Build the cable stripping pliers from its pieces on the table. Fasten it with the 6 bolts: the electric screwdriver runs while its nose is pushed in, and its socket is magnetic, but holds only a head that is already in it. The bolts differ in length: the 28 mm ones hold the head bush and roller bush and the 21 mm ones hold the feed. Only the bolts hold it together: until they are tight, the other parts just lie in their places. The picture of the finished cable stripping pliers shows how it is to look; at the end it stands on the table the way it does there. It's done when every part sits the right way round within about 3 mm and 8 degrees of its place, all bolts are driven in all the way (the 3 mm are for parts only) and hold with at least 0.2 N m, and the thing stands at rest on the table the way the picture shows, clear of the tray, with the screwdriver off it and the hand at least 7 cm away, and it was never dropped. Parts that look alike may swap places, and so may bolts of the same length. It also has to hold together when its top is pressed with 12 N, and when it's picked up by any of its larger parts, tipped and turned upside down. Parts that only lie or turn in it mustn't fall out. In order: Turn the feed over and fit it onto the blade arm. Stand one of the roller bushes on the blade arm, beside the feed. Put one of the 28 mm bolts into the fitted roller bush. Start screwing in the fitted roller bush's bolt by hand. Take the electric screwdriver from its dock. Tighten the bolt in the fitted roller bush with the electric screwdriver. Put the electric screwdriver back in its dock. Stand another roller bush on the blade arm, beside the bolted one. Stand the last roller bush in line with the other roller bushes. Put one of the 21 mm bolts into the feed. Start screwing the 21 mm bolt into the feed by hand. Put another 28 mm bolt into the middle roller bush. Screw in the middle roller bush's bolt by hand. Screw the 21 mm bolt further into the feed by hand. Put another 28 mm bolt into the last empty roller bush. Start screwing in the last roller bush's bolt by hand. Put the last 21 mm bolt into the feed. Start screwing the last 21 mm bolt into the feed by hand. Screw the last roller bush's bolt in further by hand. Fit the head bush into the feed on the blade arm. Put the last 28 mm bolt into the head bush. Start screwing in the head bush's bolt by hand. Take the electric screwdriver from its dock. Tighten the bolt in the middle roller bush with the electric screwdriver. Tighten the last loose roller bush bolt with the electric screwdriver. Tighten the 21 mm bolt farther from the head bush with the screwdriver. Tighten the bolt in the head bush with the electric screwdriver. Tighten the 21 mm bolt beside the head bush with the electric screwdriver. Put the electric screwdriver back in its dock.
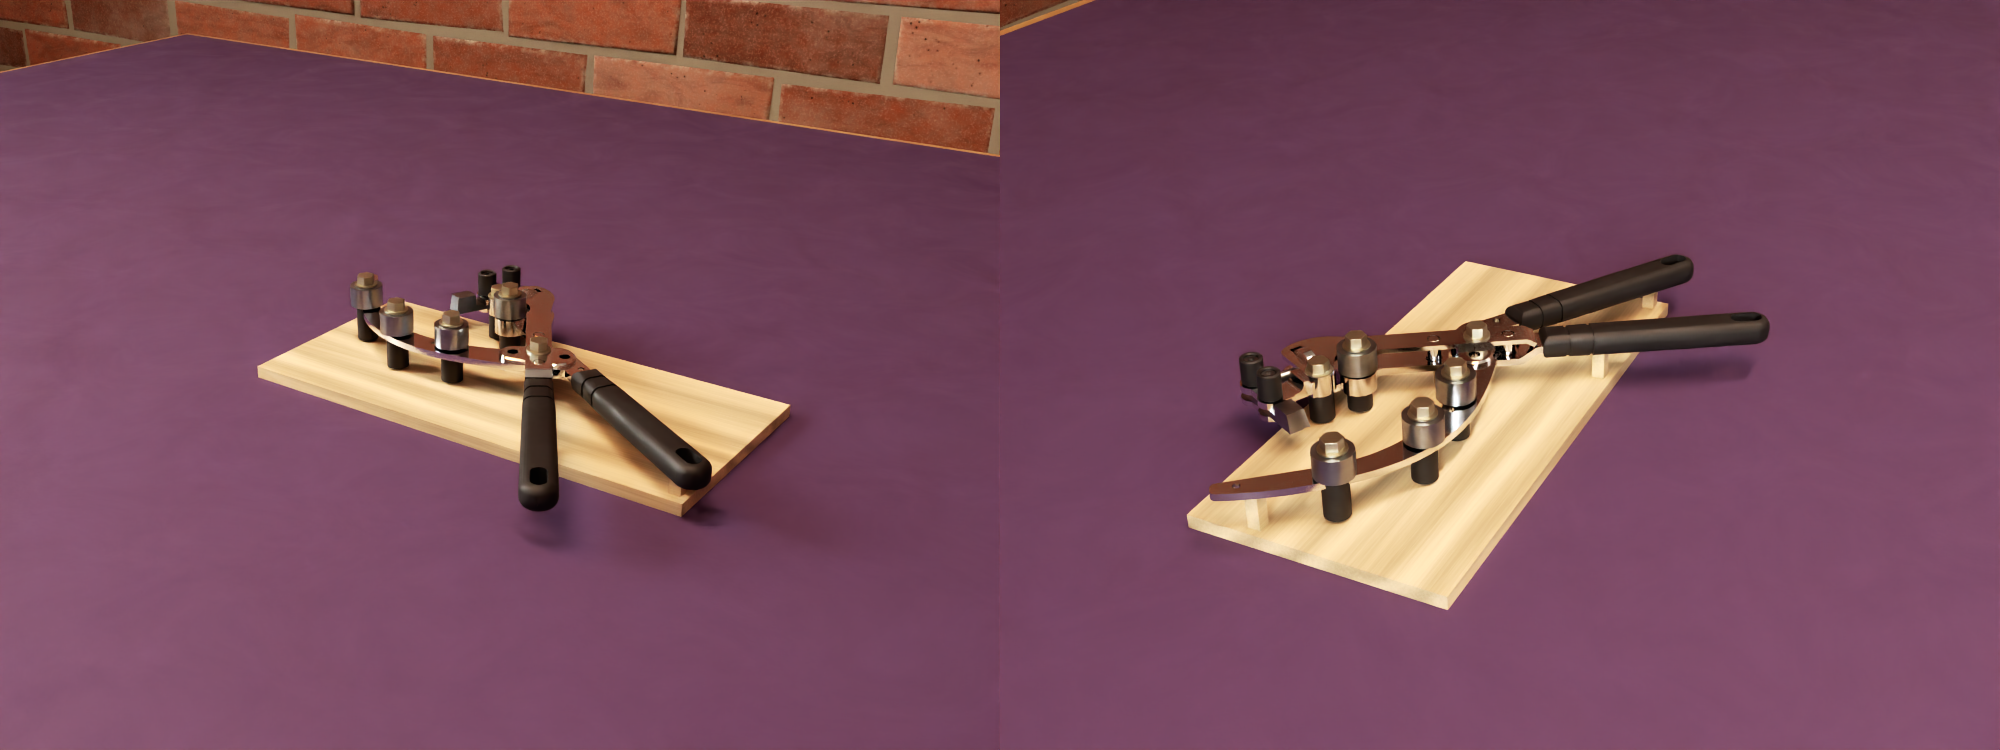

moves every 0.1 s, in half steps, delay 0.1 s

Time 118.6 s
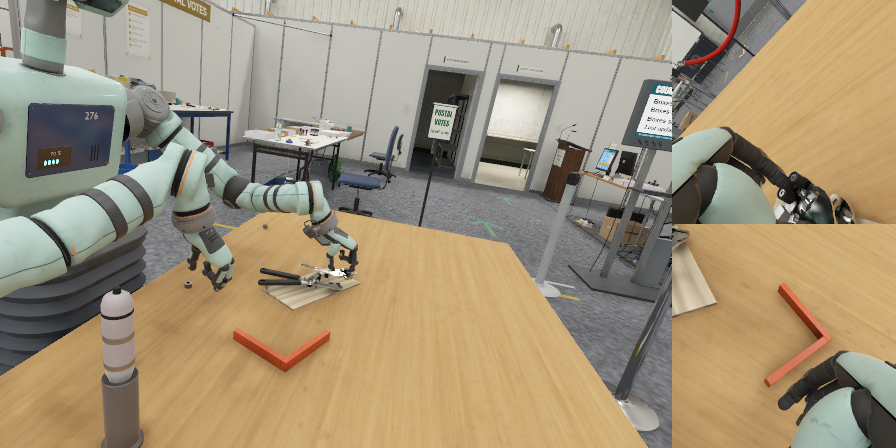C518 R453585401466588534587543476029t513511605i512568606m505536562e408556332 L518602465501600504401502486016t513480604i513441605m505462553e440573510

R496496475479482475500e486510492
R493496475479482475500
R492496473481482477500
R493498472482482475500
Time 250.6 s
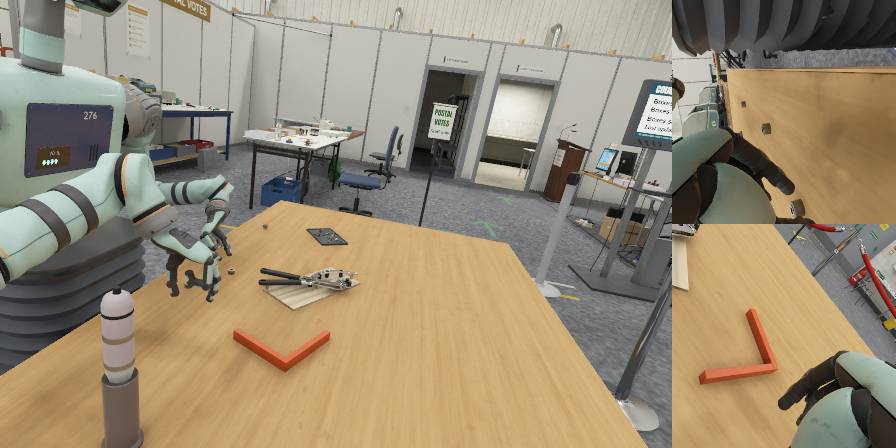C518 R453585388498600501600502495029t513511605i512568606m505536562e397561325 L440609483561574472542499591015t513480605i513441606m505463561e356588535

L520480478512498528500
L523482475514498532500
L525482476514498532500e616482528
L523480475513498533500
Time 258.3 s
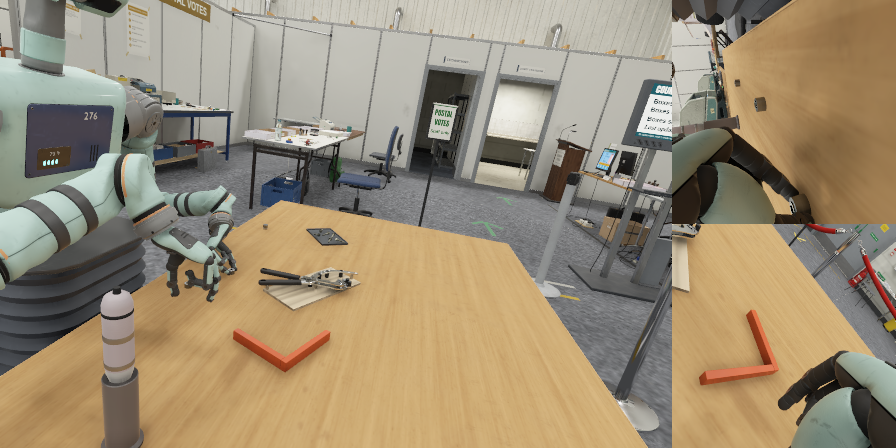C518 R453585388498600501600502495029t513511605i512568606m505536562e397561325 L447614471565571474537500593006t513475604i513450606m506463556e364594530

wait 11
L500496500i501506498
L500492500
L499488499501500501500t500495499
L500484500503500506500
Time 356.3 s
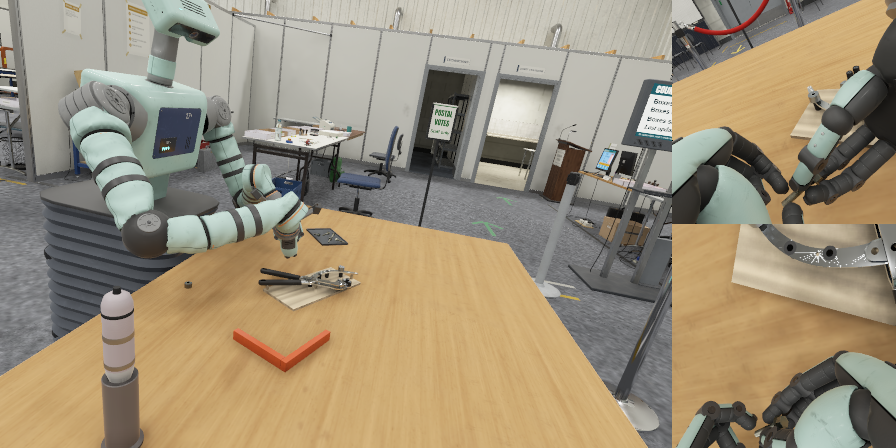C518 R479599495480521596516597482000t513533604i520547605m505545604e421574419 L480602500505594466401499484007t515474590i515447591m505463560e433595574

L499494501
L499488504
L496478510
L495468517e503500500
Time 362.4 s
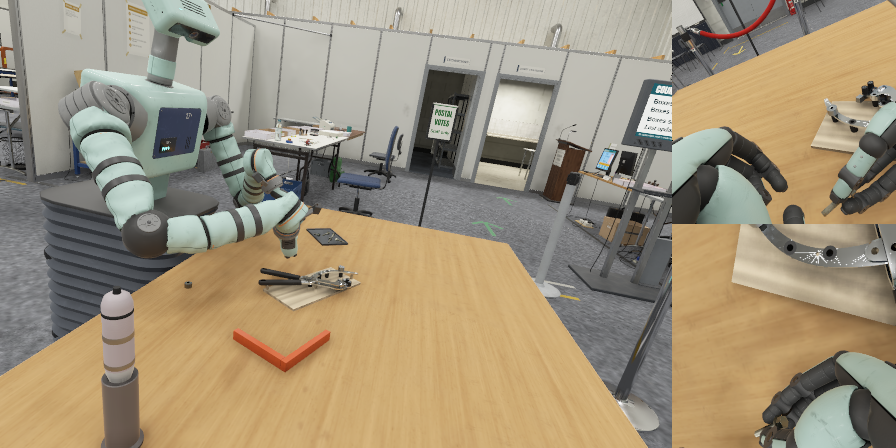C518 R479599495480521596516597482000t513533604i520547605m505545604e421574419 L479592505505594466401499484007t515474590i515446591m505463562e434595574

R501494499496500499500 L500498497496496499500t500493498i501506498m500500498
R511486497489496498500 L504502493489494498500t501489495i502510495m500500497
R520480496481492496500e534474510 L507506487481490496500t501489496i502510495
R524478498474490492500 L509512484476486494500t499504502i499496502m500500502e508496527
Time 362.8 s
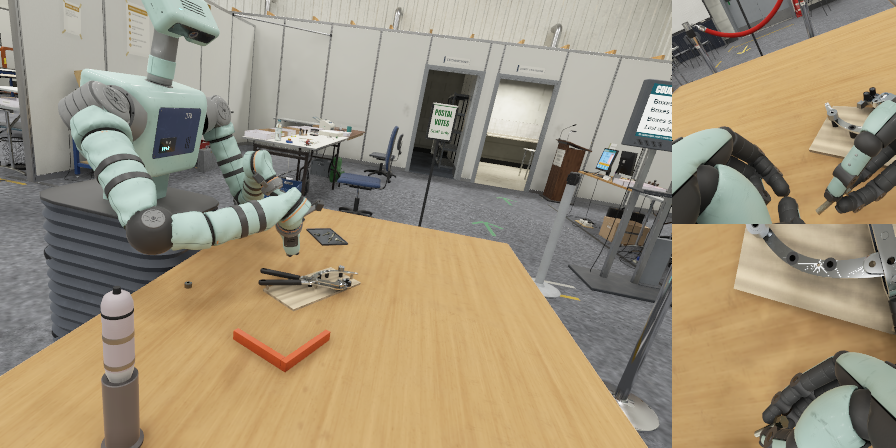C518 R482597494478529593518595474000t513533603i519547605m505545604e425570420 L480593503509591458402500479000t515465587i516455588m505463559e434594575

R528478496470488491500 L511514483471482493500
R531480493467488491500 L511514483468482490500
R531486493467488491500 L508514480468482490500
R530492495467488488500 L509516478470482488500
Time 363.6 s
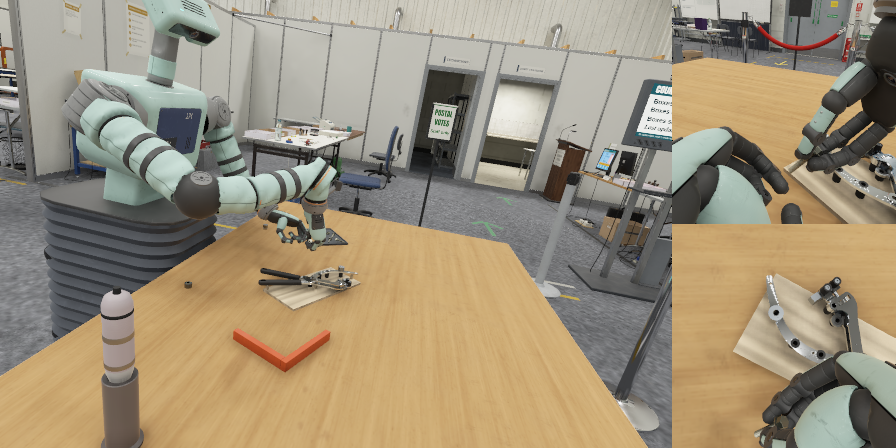C518 R496595490471572563540569440000t513533603i519547605m505545604e442553430 L487601493538560430412500452005t515473590i515448591m505463562e430596580

R529494492470488483500 L506512481478486488500
R528494493470488483500 L502508489486490492500
R529496492470488483500 L500504494494496495500
R530496495470488483500
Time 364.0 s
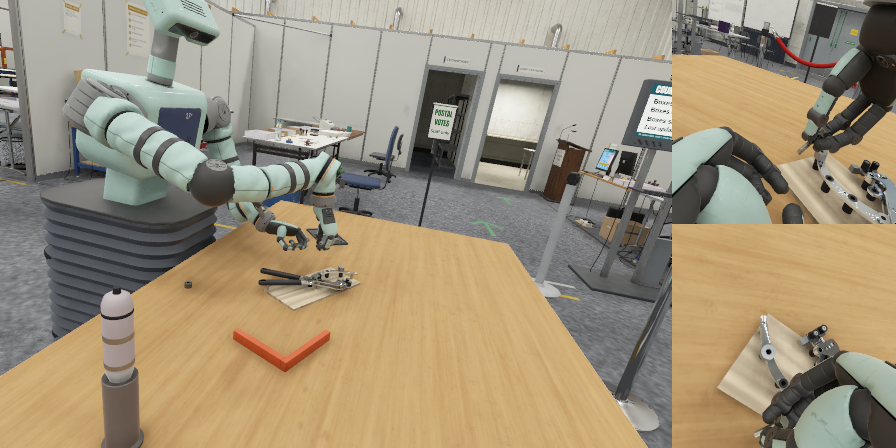C518 R504594487476587542553548430000t513534603i519547605m505545604e446548436 L489603490547550427416500446005t515473590i515448591m505463562e426598577

R530494495471488481500
R528496493471488481500
R527500492472488480500
R527506495472486480500
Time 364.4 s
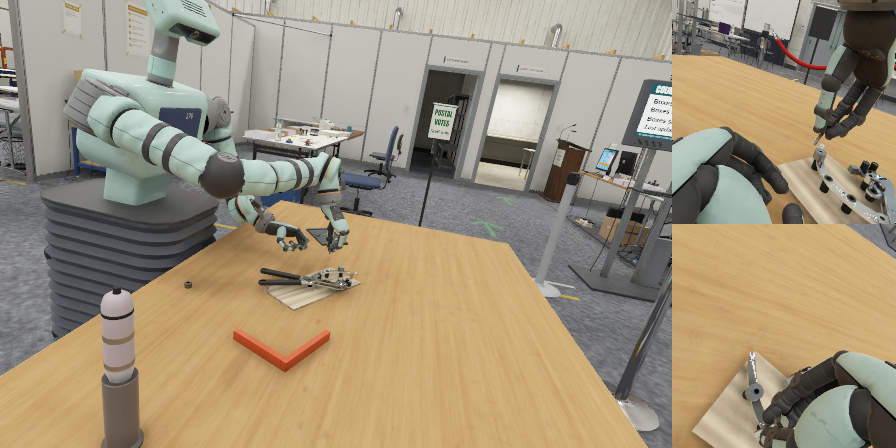C518 R511595485486597520565524428000t513534603i519547605m505545604e448546441 L489603490547550427416500446005t515473590i515448591m505463562e426598577

R525510496474488481500
R523514496478490482500
R518514495484492485500
R508508497490494490500
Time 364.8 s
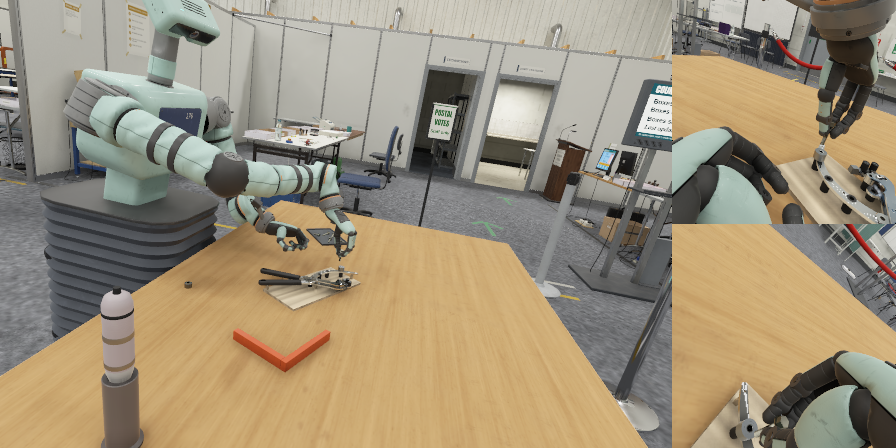C518 R517598483497600502573503431000t513534603i519547605m505545604e449547445 L489603490547550427416500446005t515473590i515448591m505463562e426598577

hold
R497500500500500497500
R497498500500500497500
hold
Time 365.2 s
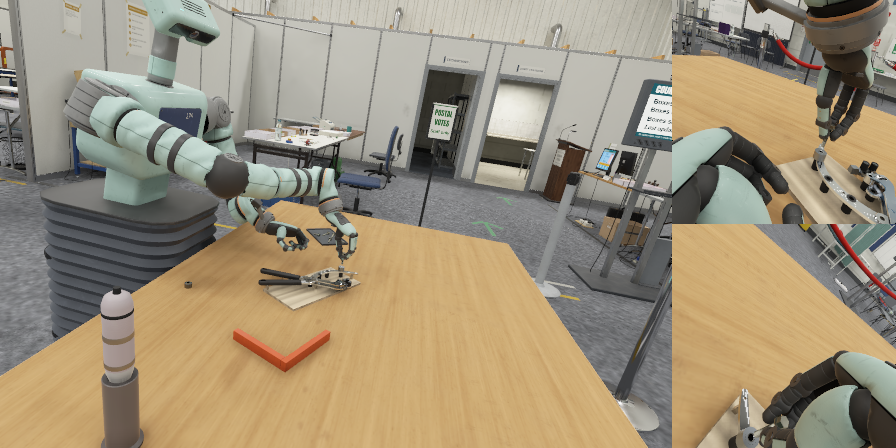C518 R518599483500600500573500432000t513534603i519547605m505545604e449547445 L489603490547550427416500446005t515473590i515448591m505463562e426598577

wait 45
R497498500
R497500500
R499504499
hold
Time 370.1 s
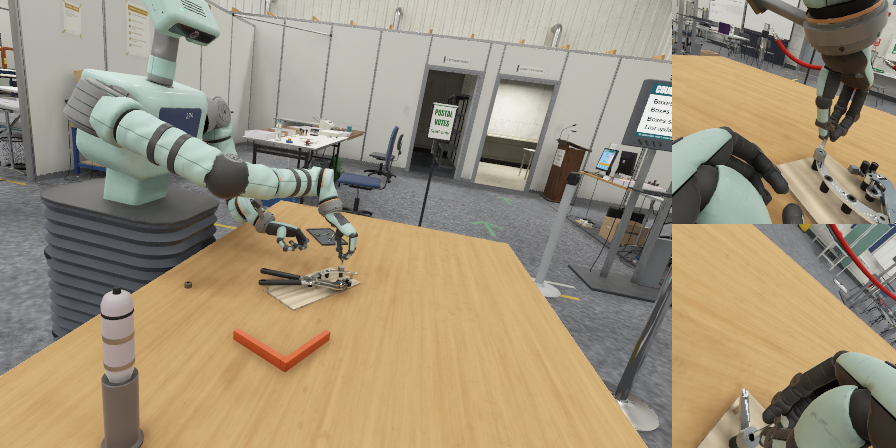C518 R518599483500600500574500432000t513534603i519547605m505545604e449548445 L489603490547550427416500446005t515473590i515448591m505463562e426598577

R497498500
R496498502
hold
hold
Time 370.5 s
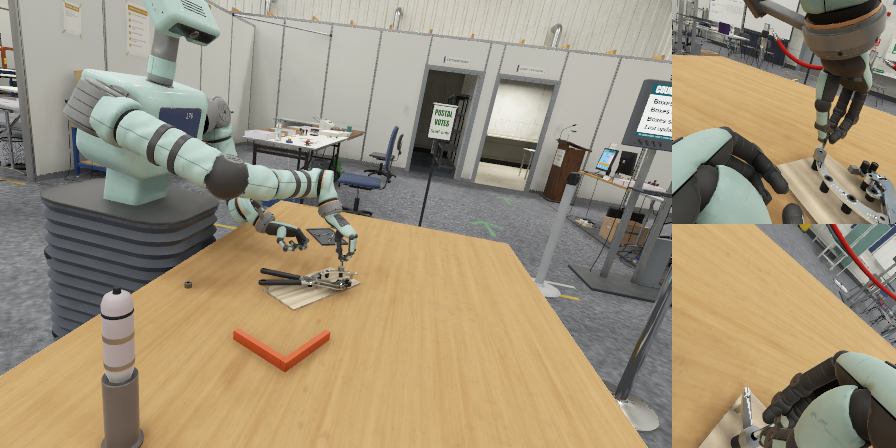C518 R518600483500600500574500432000t513534603i519547605m505545604e448548446 L489603490547550427416500446005t515473590i515448591m505463562e426598577

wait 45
R497498497
hold
R499498499
hold
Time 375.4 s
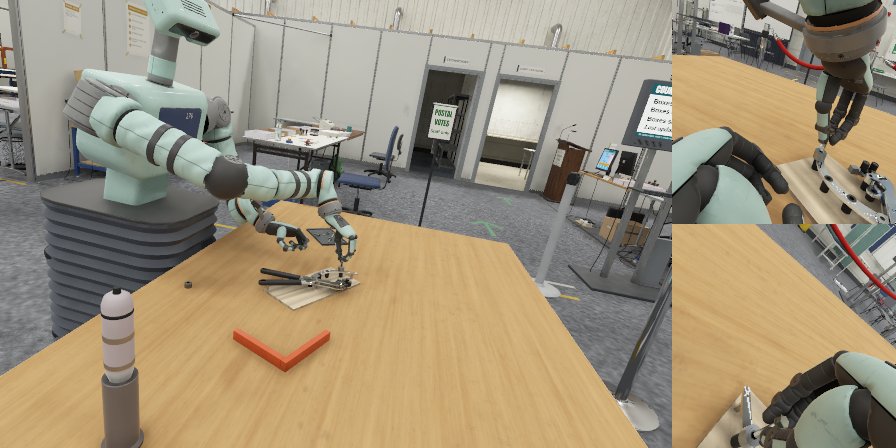C518 R518600482500600500574500432000t513534603i519547605m505545604e448548445 L489603490547550427416500446005t515473590i515448591m505463562e426598577

R497498500
R496498502
R497500500
hold
R497500500
hold
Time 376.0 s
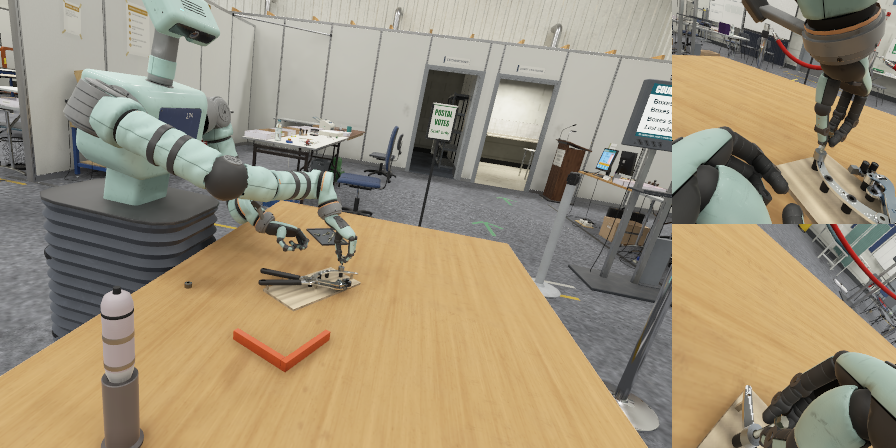C518 R518601482500600500574500432000t513534603i519547605m505545604e448549445 L489603490547550427416500446005t515473590i515448591m505463562e426598577

hold
hold
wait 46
R497498500
R499500501497500500500
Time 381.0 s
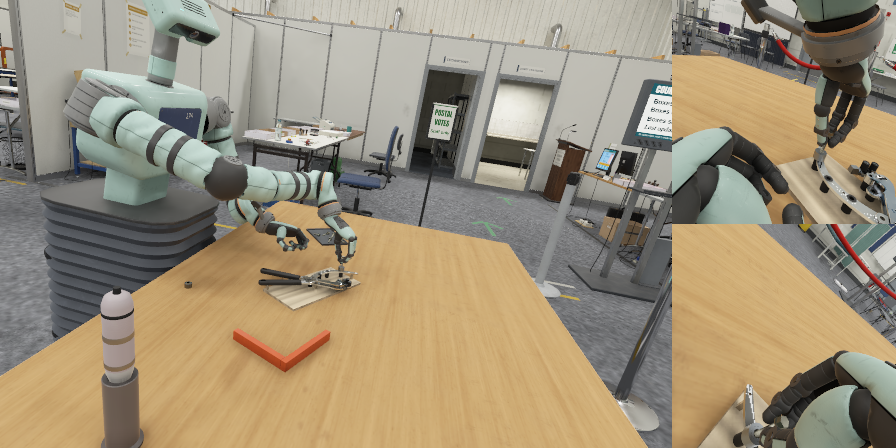C518 R517601483500600500574500432000t513534603i519547605m505545604e448549445 L489603490547550427416500446005t515473590i515448591m505463562e426598577

R497502503493500499500
R497502503491500497500
R497502503
R496504502
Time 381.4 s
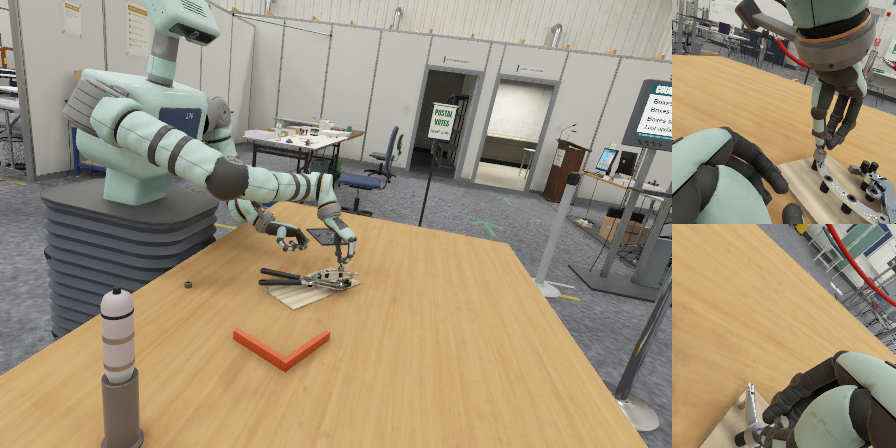C518 R518602483501600496574496432000t513534603i519547605m505545604e448549448 L489603490547550427416500446005t515473590i515448591m505463562e426598577

hold
R497500500
hold
hold
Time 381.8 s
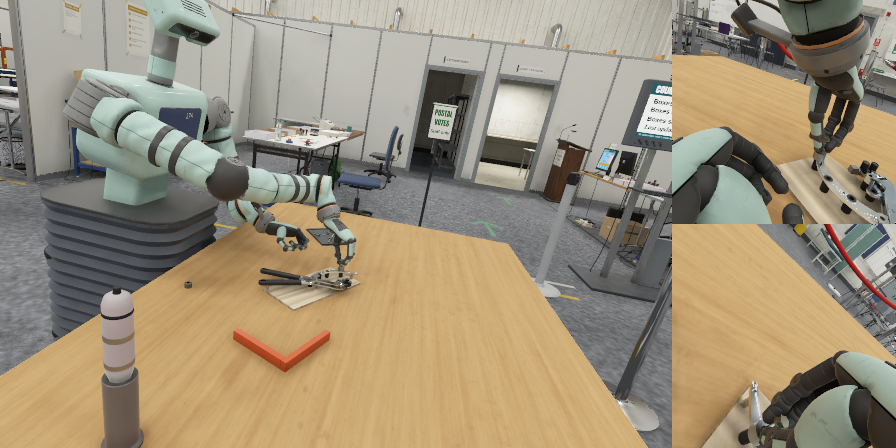C518 R517603483501600495574496432000t513534603i519547605m505545604e448550448 L489603490547550427416500446005t515473590i515448591m505463562e426598577

Rt500499500i500501500m500502500
Rt500496501i500503501m500505501
Rt500493501i501505501m500507501
Rm500506501
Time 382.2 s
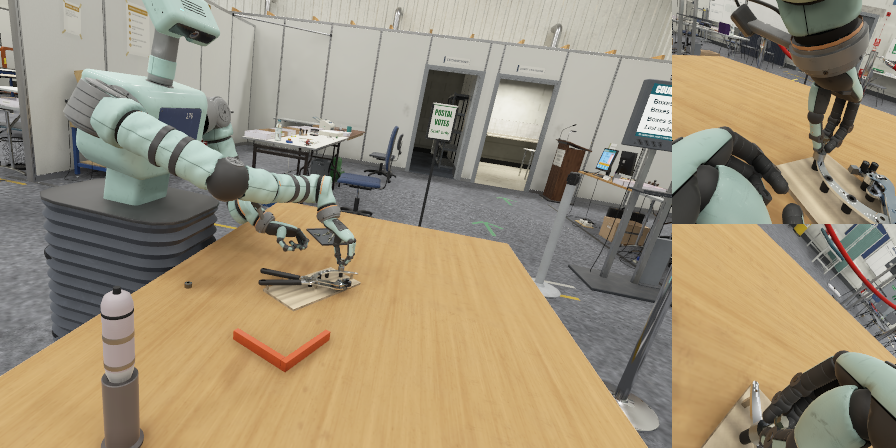C518 R517603483501600495574496432004t513532604i520549605m505548605e448550448 L489603490547550427416500446005t515473590i515448591m505463562e426598577

hold
Rt500498500
hold
hold
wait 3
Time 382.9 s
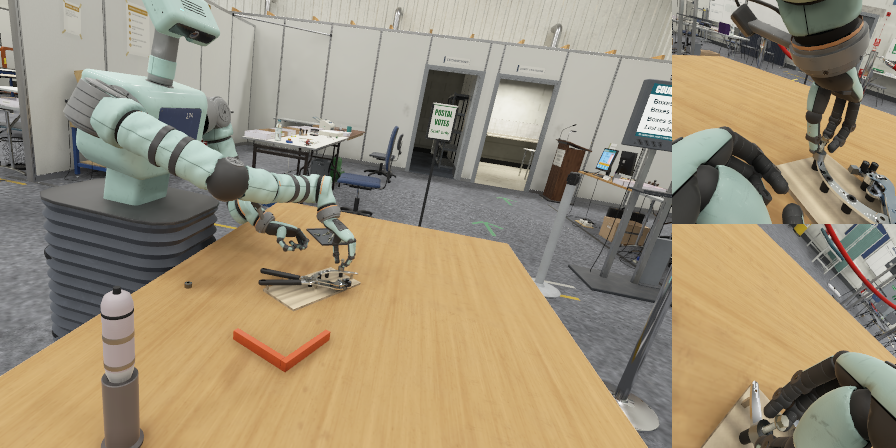C518 R517603483501600495574496432013t513526604i520552606m505552605e448550448 L489603490547550427416500446005t515473590i515448591m505463562e426598577

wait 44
R499496499t500496500i500504500m500504500
hold
R499498499503500500500t500496500
R499500499507500501500
R499500499507500501500m500501500
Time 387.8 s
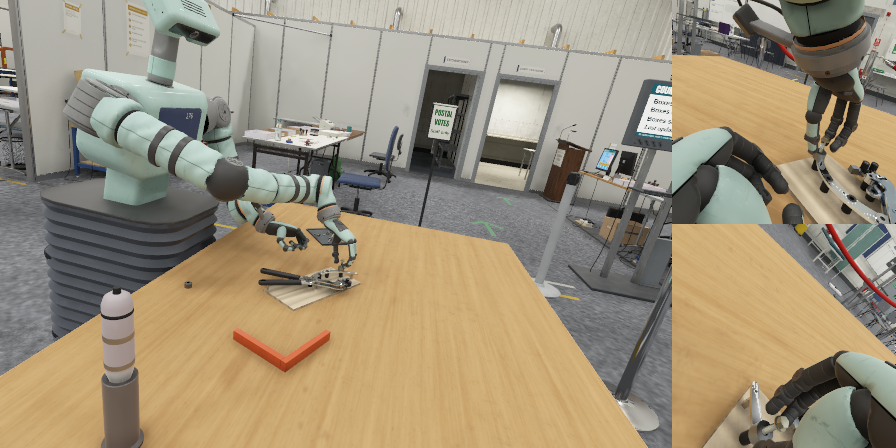C518 R518604483500600498574498432021t513522604i520556606m505556605e448550447 L489603490547550427416500446005t515473590i515448591m505463562e426598577

R499502499506500503500
R499504499504500501500
R497506500
R497506500
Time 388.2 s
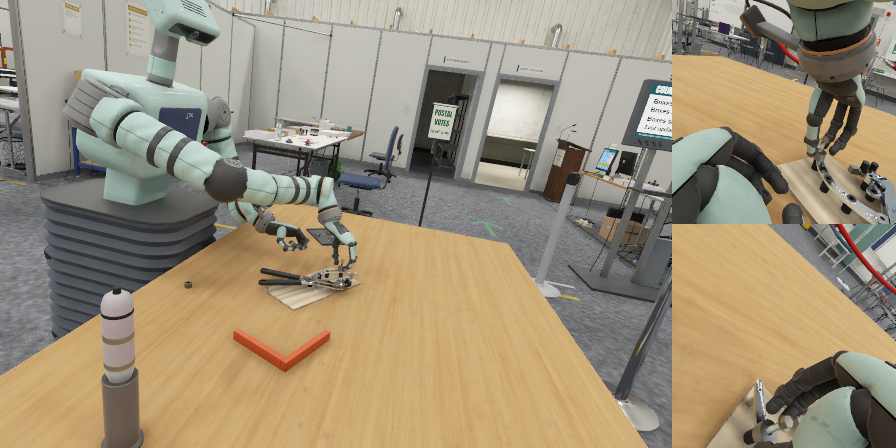C518 R518605483499600501574501432022t513522604i520556606m505557606e448550447 L489603490547550427416500446005t515473590i515448591m505463562e426598577

R499504499
hold
R497498500
Rt500502500i500496500m500497500
Ri499497500m500498500
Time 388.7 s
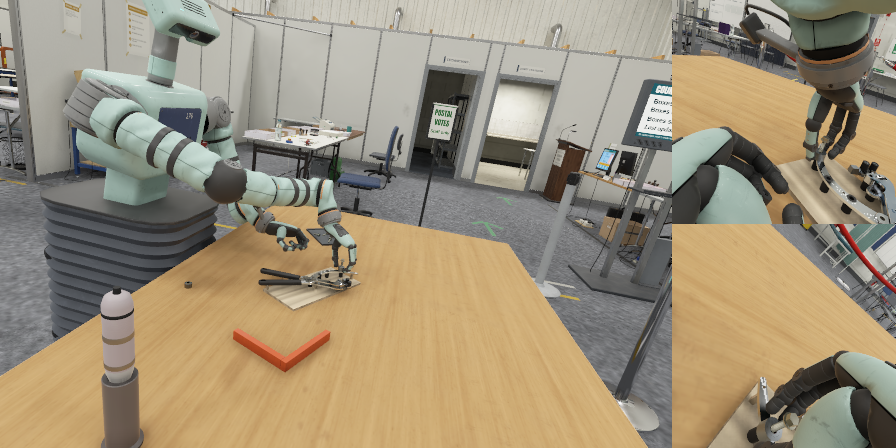C518 R518606483499600501574501432022t513522604i520556606m505557606e448551447 L489603490547550427416500446005t515473590i515448591m505463562e426598577

Rt501506499i499496499m500497499
Rt501506499i499497499m500497499
Rt500505499i500497499
hold
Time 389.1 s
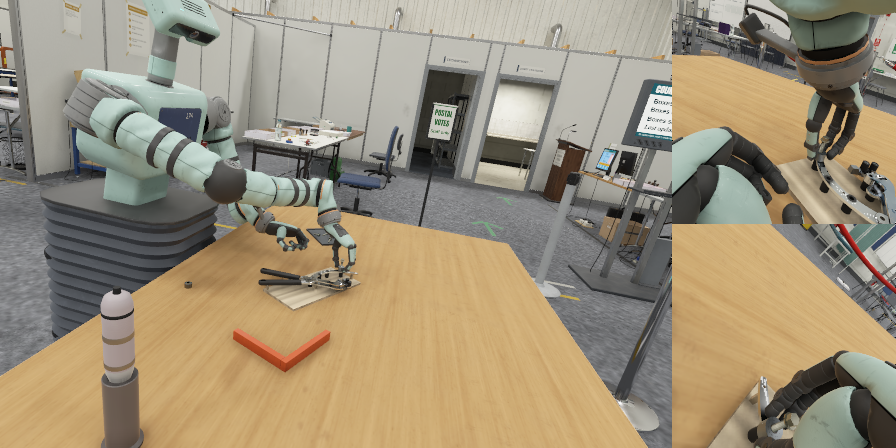C518 R518606483500600501574501432013t513527604i520552605m505553605e448551447 L489603490547550427416500446005t515473590i515448591m505463562e426598577

hold
R500496497m500499500
R504496496t501503500i500497500
R504496498
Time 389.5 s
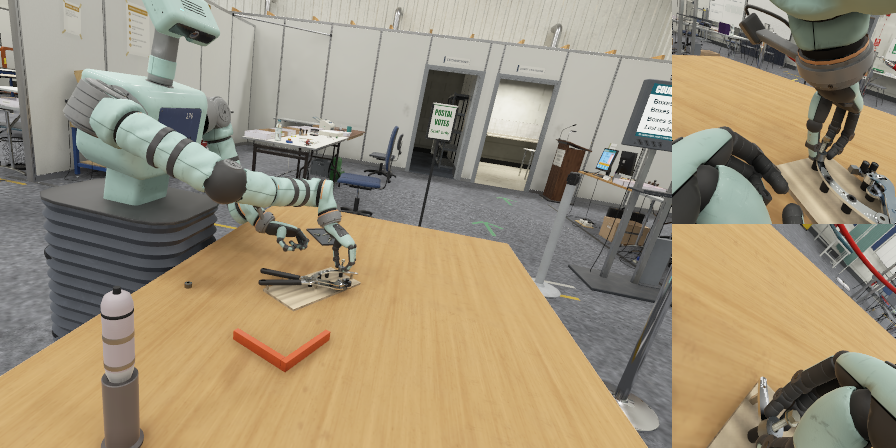C518 R518606482500600501574501432012t513527604i520552605m505552605e448551447 L489603490547550427416500446005t515473590i515448591m505463562e426598577

R500496503i499497499m500498499
R496496504i499497499
R493496502m500498500
R492496500t501502500i500498500m500499501
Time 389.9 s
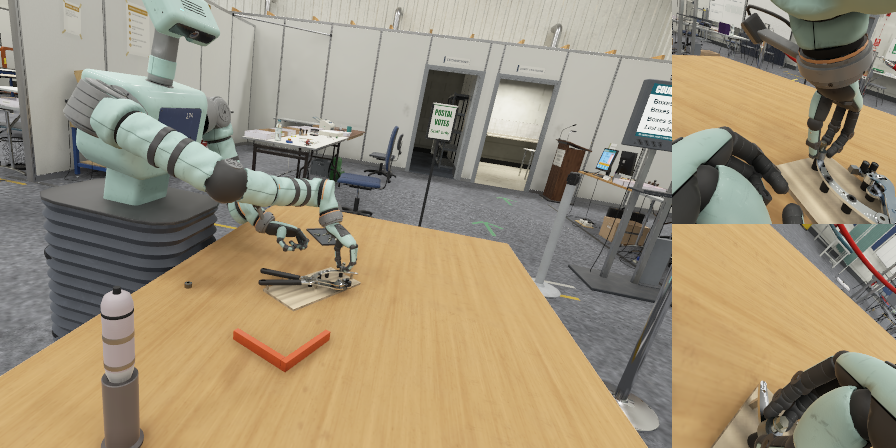C518 R519606483500600501574501432011t513527604i520551605m505552604e448551447 L489603490547550427416500446005t515473590i515448591m505463562e426598577

R493496499m500500501
Rt500501500i500499500
R497498497
R498498496
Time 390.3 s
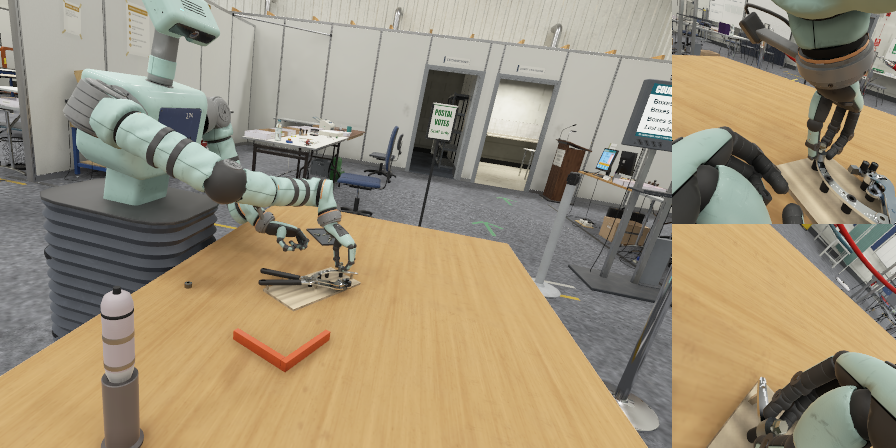C518 R518606483500600501574501432012t513527605i520551606m505552606e448551447 L489603490547550427416500446005t515473590i515448591m505463562e426598577

R501496496
hold
R500498500
R500498503t500501500
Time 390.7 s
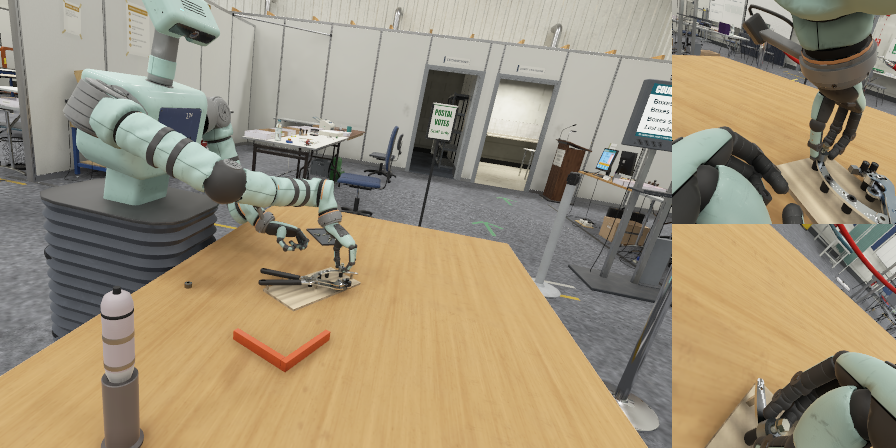C518 R518606482500600501574501432013t513526605i520551606m505552606e448551447 L489603490547550427416500446005t515473590i515448591m505463562e426598577

R499498504
R496498504
hold
R494496500
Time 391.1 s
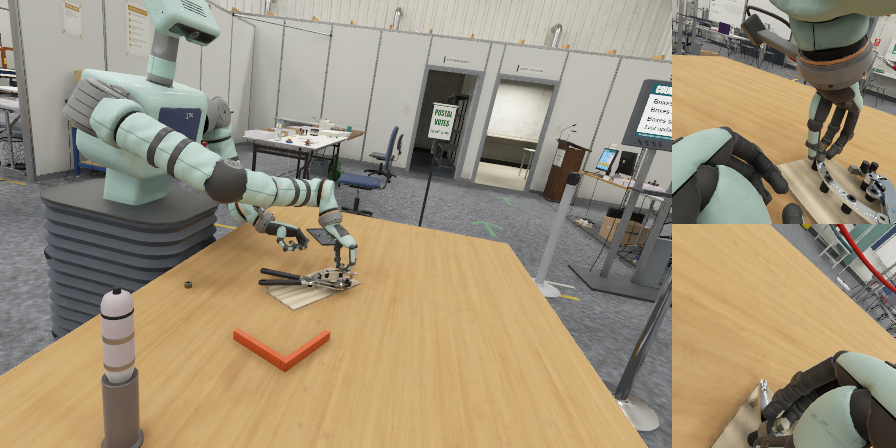C518 R518606483500600501574501432013t513526605i520551606m505552606e448551447 L489603490547550427416500446005t515473590i515448591m505463562e426598577

hold
R496496499
R497496497
R498496496
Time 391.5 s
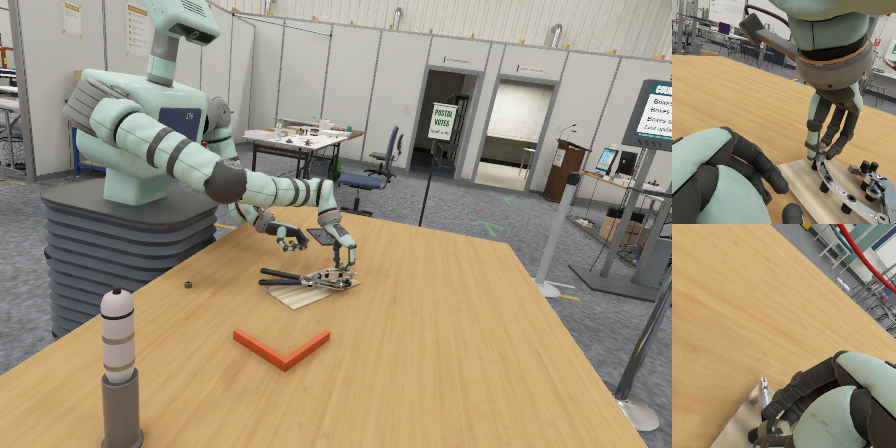C518 R518606483500600501574501432013t513526605i520551606m505552606e448551447 L489603490547550427416500446005t515473590i515448591m505463562e426598577

hold
hold
R499496501
hold
